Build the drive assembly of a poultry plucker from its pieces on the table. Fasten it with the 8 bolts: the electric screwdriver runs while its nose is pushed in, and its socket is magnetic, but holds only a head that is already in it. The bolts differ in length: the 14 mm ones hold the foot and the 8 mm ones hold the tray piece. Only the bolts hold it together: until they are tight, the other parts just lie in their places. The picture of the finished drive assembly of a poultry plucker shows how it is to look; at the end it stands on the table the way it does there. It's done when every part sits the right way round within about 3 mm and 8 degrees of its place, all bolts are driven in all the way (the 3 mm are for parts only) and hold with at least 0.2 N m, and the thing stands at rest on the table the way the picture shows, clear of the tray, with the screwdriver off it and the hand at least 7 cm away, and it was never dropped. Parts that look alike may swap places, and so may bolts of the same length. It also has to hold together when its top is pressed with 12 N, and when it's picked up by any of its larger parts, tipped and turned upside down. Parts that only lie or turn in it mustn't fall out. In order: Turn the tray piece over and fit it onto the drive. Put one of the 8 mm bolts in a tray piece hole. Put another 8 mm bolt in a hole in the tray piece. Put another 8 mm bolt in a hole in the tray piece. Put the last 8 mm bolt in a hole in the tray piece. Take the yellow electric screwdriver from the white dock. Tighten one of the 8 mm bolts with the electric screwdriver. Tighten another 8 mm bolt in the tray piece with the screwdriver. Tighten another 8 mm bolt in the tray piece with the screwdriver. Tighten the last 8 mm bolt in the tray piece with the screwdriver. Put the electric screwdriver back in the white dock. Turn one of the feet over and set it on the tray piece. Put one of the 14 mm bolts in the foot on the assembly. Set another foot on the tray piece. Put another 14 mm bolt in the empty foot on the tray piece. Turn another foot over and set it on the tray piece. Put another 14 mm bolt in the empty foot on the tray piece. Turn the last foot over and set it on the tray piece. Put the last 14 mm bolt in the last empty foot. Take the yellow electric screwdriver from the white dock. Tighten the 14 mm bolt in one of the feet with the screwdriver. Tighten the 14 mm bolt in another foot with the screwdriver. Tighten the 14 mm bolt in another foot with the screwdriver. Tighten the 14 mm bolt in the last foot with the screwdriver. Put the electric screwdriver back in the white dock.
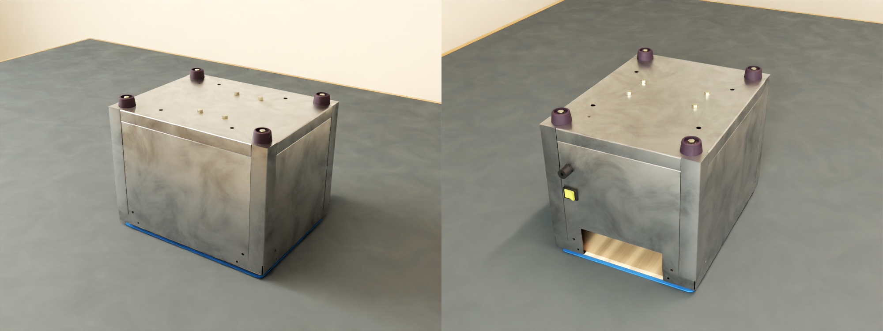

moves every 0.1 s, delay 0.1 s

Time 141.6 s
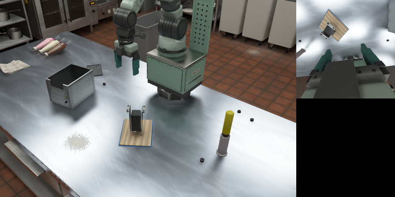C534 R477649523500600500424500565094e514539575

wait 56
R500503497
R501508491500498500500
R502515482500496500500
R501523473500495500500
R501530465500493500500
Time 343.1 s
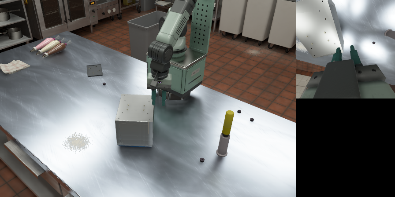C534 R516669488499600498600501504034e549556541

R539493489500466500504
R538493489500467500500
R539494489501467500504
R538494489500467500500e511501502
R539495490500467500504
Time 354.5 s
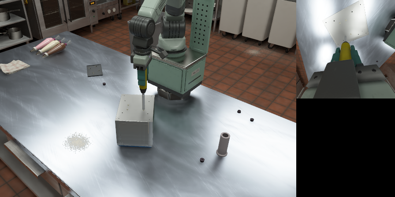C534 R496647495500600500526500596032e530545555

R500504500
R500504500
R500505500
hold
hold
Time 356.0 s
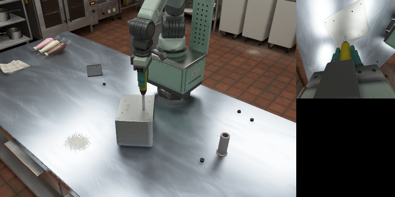C534 R496649495501600500526500596032e529546554

hold
hold
hold
hold
R500504501
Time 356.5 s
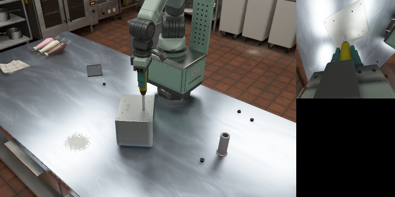C534 R496650495501600500526499596032e529546554

hold
hold
hold
R500504500
hold
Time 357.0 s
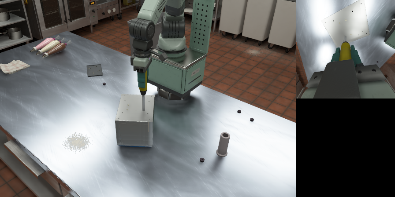C534 R496650495501600500526500597032e529546554

hold
R500504501499500501500
hold
hold
hold
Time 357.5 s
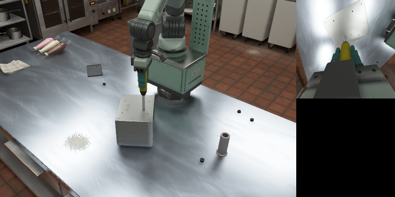C534 R496650495500600500526500597032e529546554

R500504500
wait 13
Re488499503
R499500500
R499495500
R500490501
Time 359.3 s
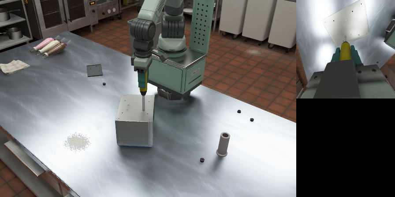C534 R496650495500600500526500597032e526545555

R500486504
R500483515
R500487523
R500497519
R500508510
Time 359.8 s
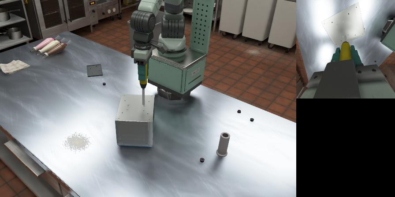C534 R496643502500600499526501597032e527541564

R501510504
R501505501
R501502500
hold
hold
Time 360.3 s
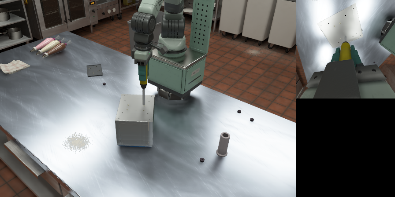C534 R496647504500600500526500597032e527541563

hold
hold
hold
hold
R501499500
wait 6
R500502500
R500504500
R500504500
R500504500
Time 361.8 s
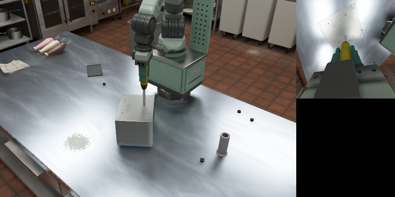C534 R496648504500600500526500597032e527542563

R500504500
hold
R500503500
hold
hold
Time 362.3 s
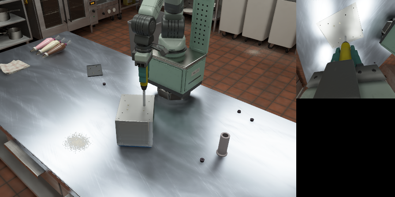C534 R496649503500600500526500597032e527542562

R500502500
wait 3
R500503500
hold
R500503500
R500503500
hold
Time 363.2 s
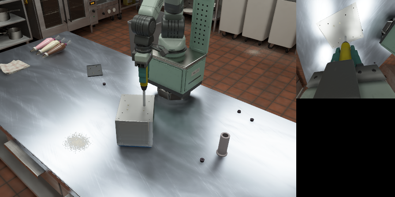C534 R496649503500600500526500597032e527542562

hold
hold
hold
hold
R500503500
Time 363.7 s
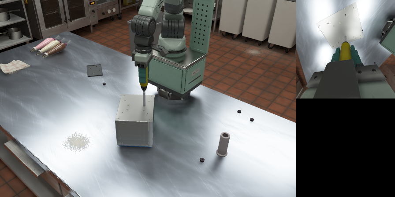C534 R496649503500600500526500597032e526542562

hold
R500503500
R500504500
hold
hold
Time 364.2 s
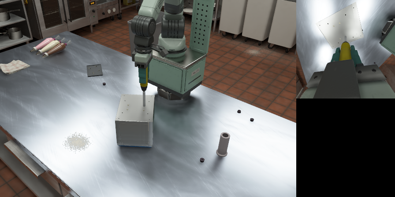C534 R496650503500600500526500597032e526542561

hold
hold
R500503500
R500504500
hold
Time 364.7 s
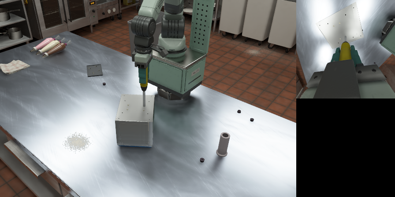C534 R496650503500600500526500597032e526542561

hold
hold
hold
R500504500
hold
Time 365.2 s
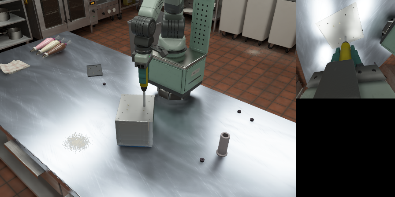C534 R496650503500600500526500597032e526542561

hold
hold
hold
hold
hold
R500504501
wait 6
Re491500501
R500502500
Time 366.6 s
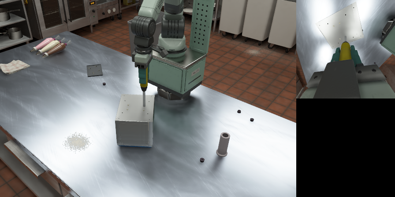C534 R496650504500600500526500597032e525542562

R500497500
R500493500500500500500
R499489501
R492485501
R477486500
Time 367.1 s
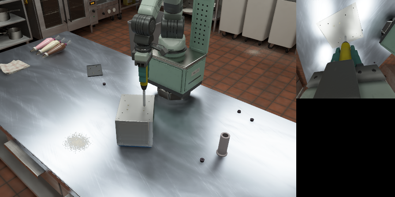C534 R496647504500600500526500597032e524541565

R466489501
R462493501
R468499502
R482506502
R493510501
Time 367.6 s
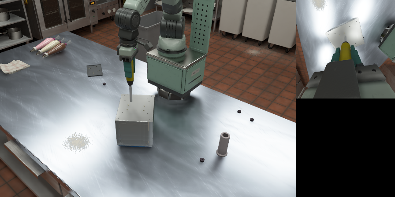C534 R479644504500600500526500597032e519543562

R498508501
R500504501
hold
hold
hold
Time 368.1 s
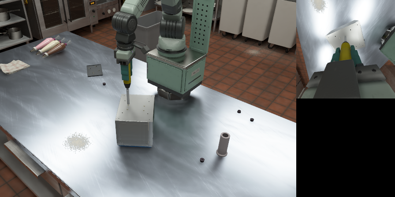C534 R479647505500600500526500597032e518544560

hold
hold
hold
R499499500
hold
R499499500
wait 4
R500501500
R500503500
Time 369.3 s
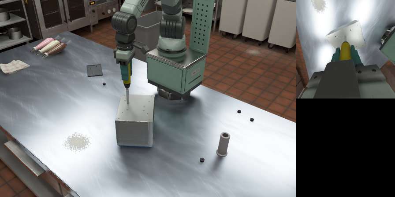C534 R478647505500600500526500597032e518544560

R500504500
R500504500
R500504500
R500504500
hold
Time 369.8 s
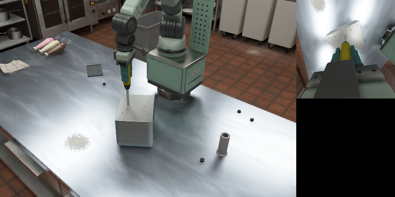C534 R478649504500600500526500597032e518544560

R500503500
hold
R500503500
hold
hold
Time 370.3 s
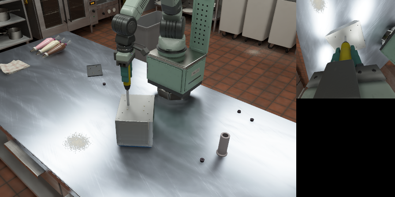C534 R478649504500600500526500597032e518544559

hold
R500502500
R500503500
R500504500
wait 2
R500503500
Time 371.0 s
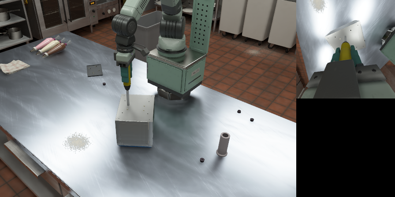C534 R478649504500600500526500597032e517544559

hold
hold
R500504500
hold
hold
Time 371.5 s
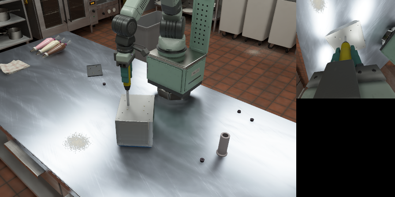C534 R478650504500600500526500597032e517544559

hold
hold
hold
R500504500
hold
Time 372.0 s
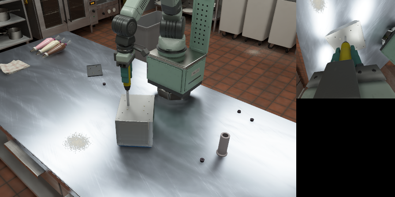C534 R478650504500600500526500597032e517544559

hold
hold
hold
hold
hold
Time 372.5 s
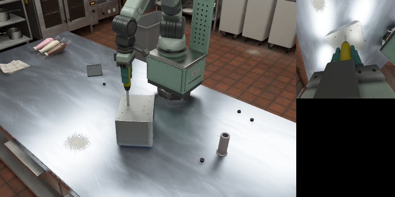C534 R478650504500600500525500597032e517545559

R500504500500501500500
hold
hold
R500503501
hold
hold
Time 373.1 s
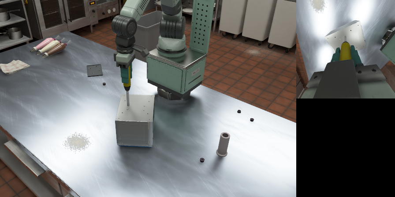C534 R478650504500600500526500597032e517545559

R500504500
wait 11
R500502501e496500502
R500499501
R500494501
R501490500
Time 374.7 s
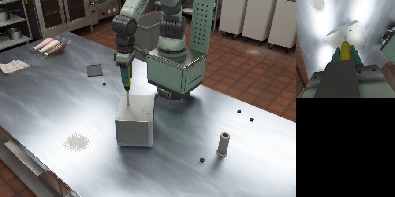C534 R478650504500600500526500597032e516544559

R501485495
R499483483
R498487475
R499499482
R500509493
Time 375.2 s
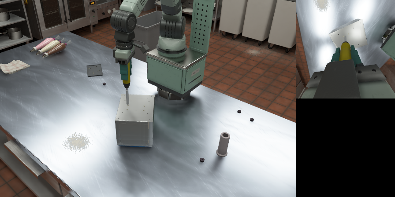C534 R478643497500600500526500597032e517546557

R500510498
R499505499
hold
hold
hold
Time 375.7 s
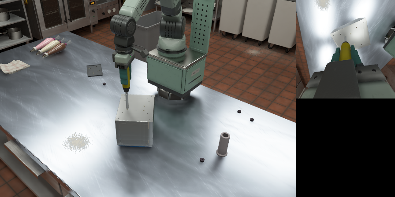C534 R478647496500600500526500597032e516547555

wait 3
R500500500
R500502500
R500504500
R500505500
R501505501
R501505500
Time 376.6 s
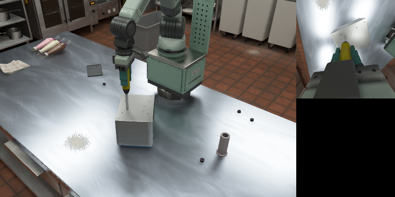C534 R478649496500600500526500597032e516547554

R501505500
hold
hold
hold
hold
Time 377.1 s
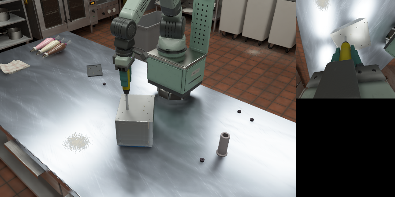C534 R478649496500600500526500597032e516547554

hold
hold
hold
hold
R500504501
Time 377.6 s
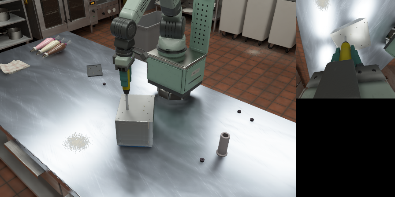C534 R478649496500600500526500597032e516547554

hold
hold
R501503500
R501504500
hold
